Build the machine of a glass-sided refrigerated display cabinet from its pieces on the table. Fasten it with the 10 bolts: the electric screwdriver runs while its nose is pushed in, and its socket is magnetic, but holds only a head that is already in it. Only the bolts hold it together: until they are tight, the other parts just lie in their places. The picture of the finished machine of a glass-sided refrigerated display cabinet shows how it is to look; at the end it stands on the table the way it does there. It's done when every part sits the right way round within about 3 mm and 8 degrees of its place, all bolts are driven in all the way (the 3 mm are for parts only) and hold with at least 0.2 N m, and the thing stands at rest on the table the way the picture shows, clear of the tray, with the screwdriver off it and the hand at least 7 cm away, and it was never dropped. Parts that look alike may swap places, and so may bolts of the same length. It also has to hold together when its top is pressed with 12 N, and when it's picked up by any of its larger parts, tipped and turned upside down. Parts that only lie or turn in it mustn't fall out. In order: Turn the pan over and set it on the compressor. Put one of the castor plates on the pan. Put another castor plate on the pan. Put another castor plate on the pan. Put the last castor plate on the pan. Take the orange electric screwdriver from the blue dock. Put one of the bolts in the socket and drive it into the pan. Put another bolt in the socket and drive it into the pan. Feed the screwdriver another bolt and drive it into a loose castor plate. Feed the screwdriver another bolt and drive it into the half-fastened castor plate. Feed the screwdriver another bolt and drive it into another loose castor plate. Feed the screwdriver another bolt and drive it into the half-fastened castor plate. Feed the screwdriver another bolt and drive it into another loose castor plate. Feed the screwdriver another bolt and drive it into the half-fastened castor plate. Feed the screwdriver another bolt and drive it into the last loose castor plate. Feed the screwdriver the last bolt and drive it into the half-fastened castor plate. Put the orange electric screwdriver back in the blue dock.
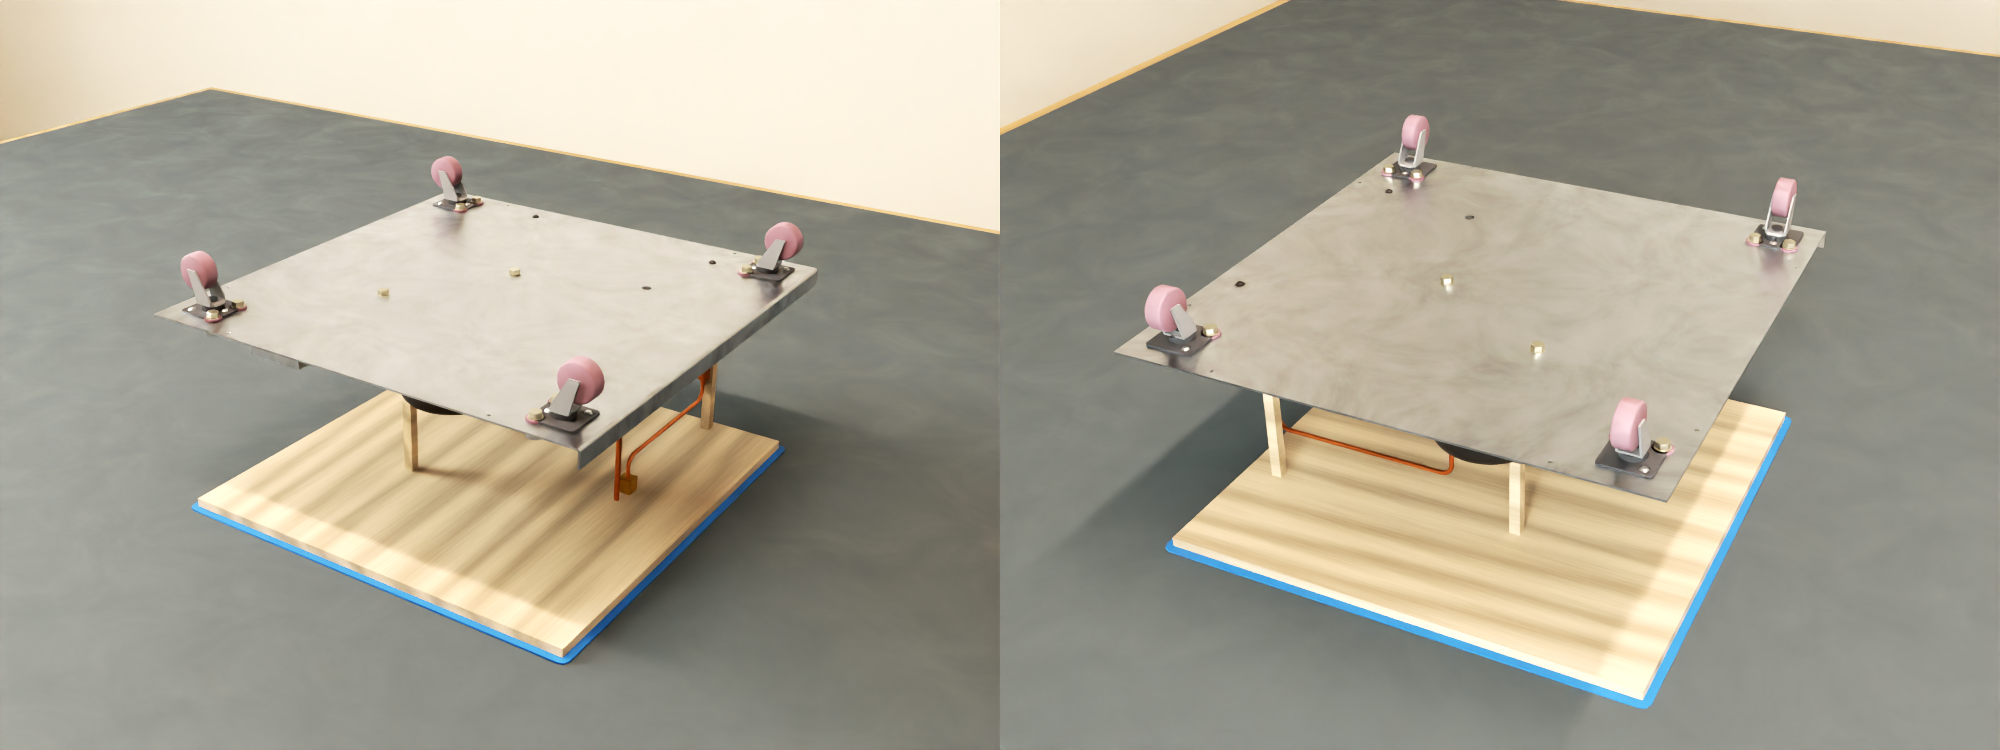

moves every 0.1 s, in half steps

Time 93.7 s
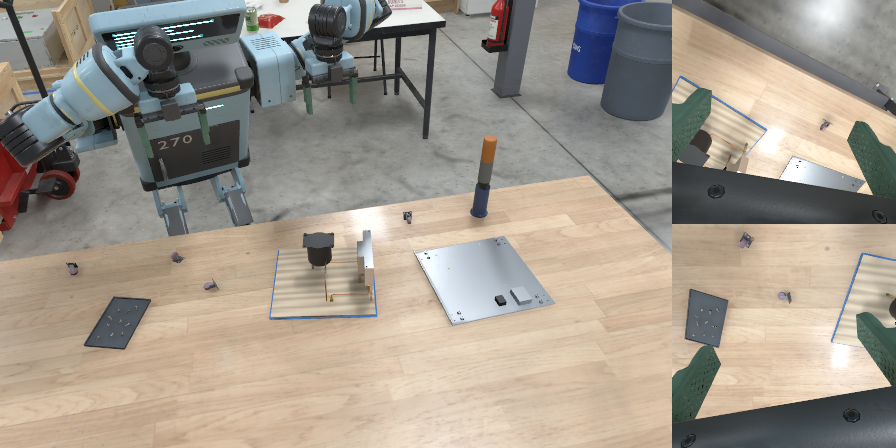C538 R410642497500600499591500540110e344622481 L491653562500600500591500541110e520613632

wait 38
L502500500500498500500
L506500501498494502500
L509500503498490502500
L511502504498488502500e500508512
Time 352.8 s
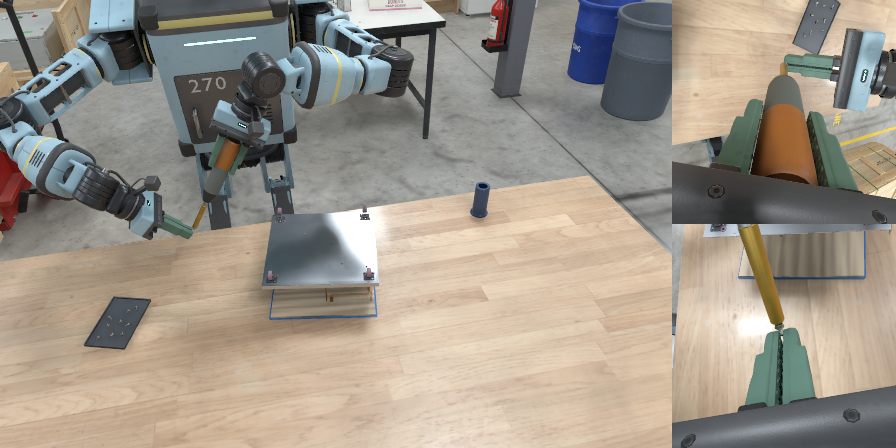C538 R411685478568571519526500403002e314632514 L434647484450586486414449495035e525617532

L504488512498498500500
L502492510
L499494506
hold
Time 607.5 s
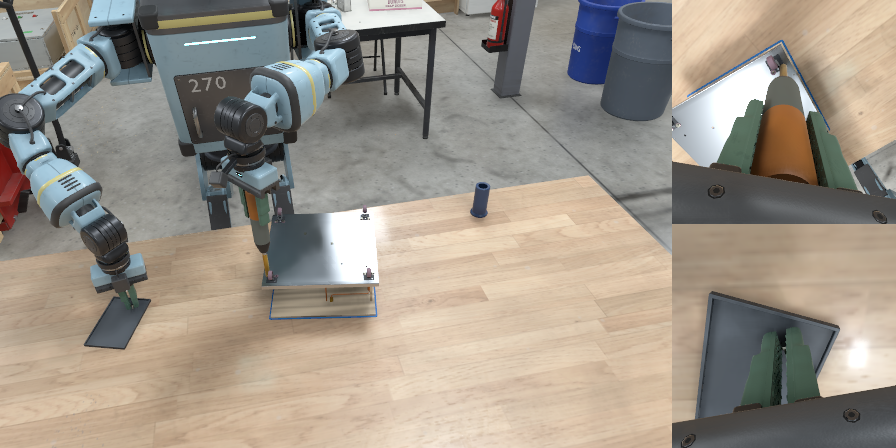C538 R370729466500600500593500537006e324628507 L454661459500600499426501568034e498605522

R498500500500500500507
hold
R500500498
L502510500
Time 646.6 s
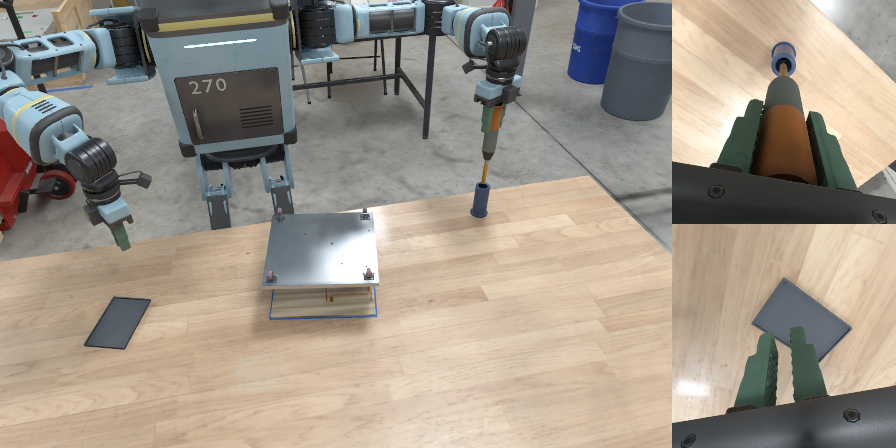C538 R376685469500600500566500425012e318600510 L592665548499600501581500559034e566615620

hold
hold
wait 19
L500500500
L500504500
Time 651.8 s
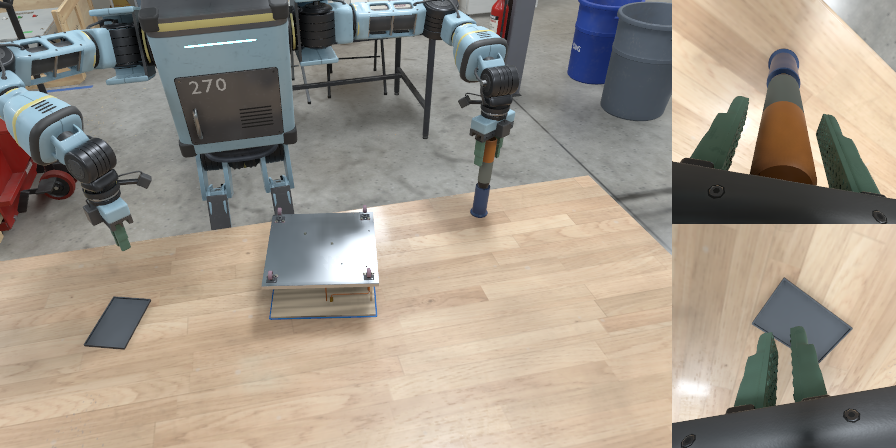C538 R376685469500600500566500425012e318600510 L592686548500600500581500559056e566616618

L500452500
L500436500
L500428502
L500428502
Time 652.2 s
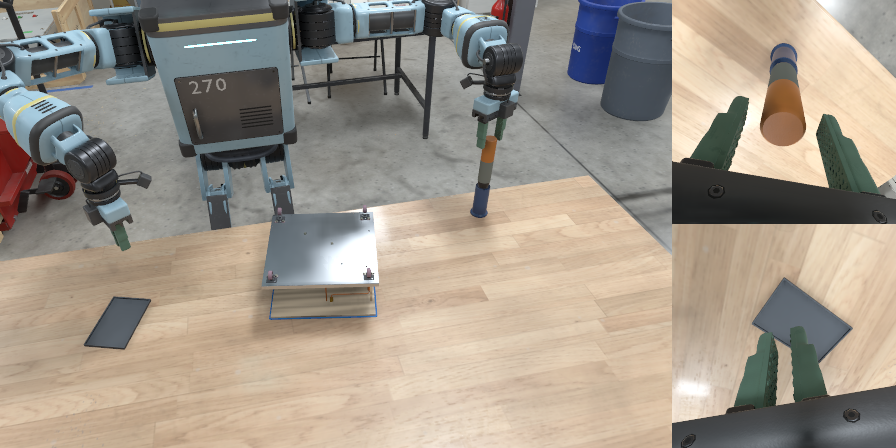C538 R376685469500600500566500425012e318600510 L592672548500600500581500559056e565615620

L502440500
L500460498
L500478498
L500490500
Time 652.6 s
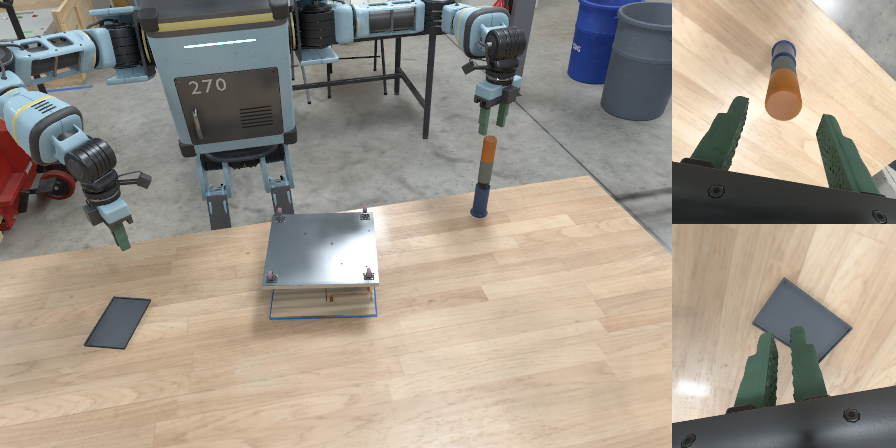C538 R376685469500600500566500425012e318600510 L592665548500600500581500559056e565614620

hold
hold
hold
hold
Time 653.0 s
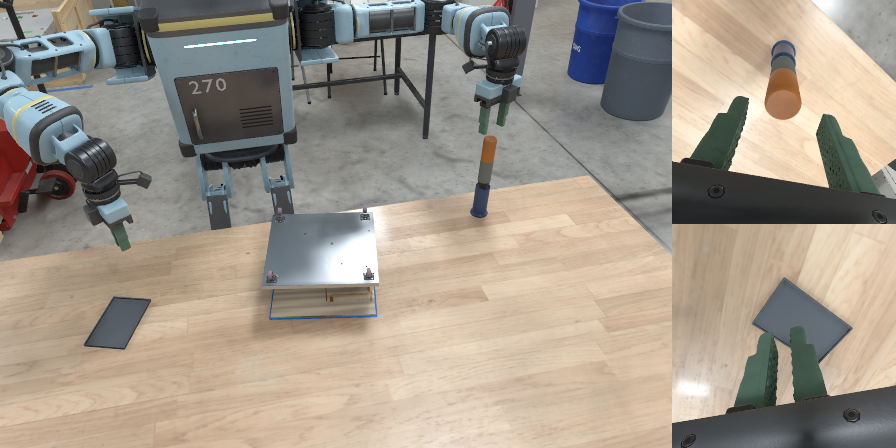C538 R376685469500600500566500425012e318600510 L592664548500600500581500559056e565614620

hold
hold
hold
hold
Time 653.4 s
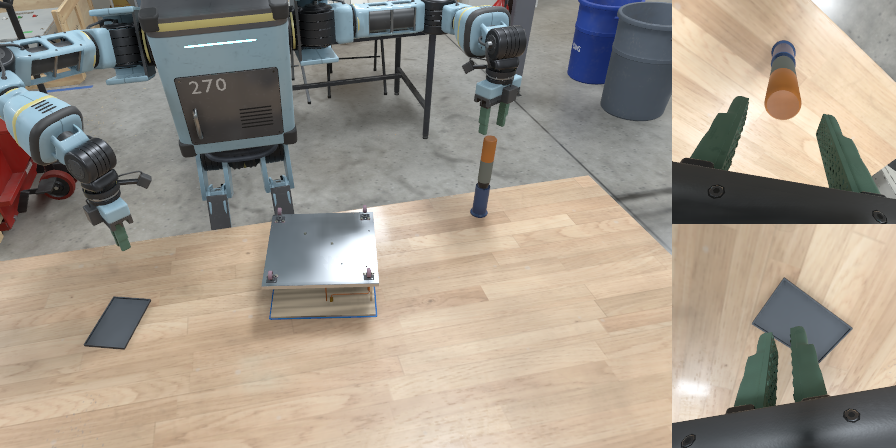C538 R376685469500600500566500425012e318600510 L592664548500600500581500559056e565614620

done
